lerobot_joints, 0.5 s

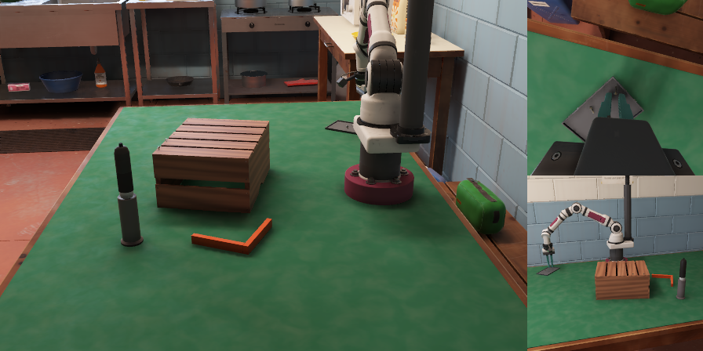R joints 95 55 78 -22 53 68, -70 -487 784, -11 0 -99, -14 99 1, 12. Camera 329 1348 1376, -3 -92 -39, -100 4 -2
{"j1.pos": 95.4, "j2.pos": 55.3, "j3.pos": 78.2, "j4.pos": -22.4, "j5.pos": 53.1, "j6.pos": 67.8, "grip.pos": 15}

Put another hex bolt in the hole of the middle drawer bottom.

{"j1.pos": 95.4, "j2.pos": 56.4, "j3.pos": 77.9, "j4.pos": -22.5, "j5.pos": 52.4, "j6.pos": 68.4, "grip.pos": 15}
